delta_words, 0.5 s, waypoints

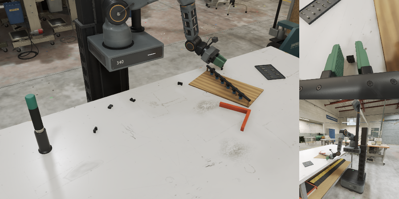R 380 692 1351, 78 38 -50, -55 0 -84, 25. Base. Camera 732, 0 57 82, 100 1 0

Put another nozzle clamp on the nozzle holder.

R right 1 down 2 tipaway 0 close 25 B500500500
